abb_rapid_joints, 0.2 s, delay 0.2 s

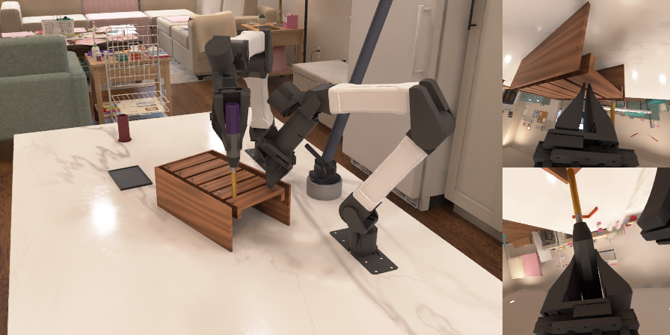R joints 55 23 65 35 69 -12, 331 172 1014, 17 85 -50, -98 20 1, 30. L joints 55 -34 133 46 107 23, 220 130 885, 56 -28 -78, 45 89 0, 5. Camera 699 1231 1443, -33 -86 -40, -93 36 0
T_ROB_R: MoveAbsJ [54.8,22.9,64.7,34.9,69.4,-12.2], vmax, fine, tool0;
T_ROB_R: g_MoveTo 30.0;
T_ROB_L: MoveAbsJ [55.2,-33.6,132.5,46.2,107.2,22.8], vmax, fine, tool0;
T_ROB_L: g_MoveTo 5.3;

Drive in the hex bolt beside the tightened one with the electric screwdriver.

T_ROB_R: g_MoveTo 20.0;
